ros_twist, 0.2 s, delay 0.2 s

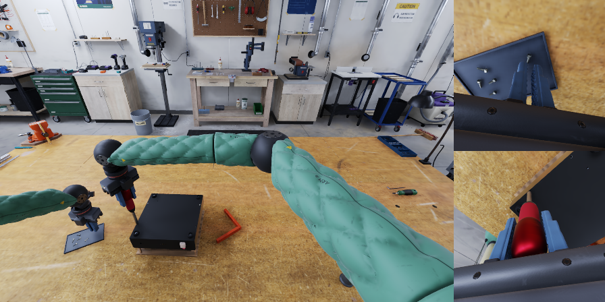R 669 380 1022, 0 0 -100, 87 -49 0, 35. L 707 613 792, 0 0 -100, -7 -100 0, 8. Camera 154 10 1574, 84 0 -54, 1 -100 1

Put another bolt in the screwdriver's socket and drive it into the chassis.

right_twist: {linear: {x: 0.003, y: 0.000, z: -0.007}, angular: {x: 0.00, y: 0.00, z: 0.00}}
right_gripper: {position: 0.025}
left_twist: {linear: {x: 0.000, y: 0.000, z: 0.000}, angular: {x: 0.00, y: 0.00, z: 0.00}}
left_gripper: {position: 0.009}
